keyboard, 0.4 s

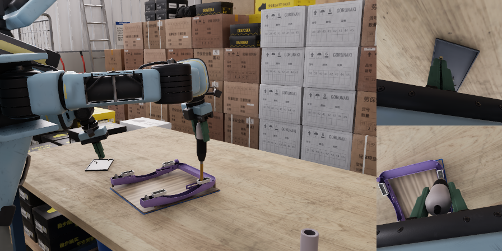R 41 306 1193, 17 98 12, 57 0 -82, 35. L -383 454 1485, 24 96 11, -97 24 1, 2. Base. Camera 514, 0 22 98, 100 2 0

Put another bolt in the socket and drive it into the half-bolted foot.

R> f1 x35 L> d9 r4 s6 i5 e15 l2 x2
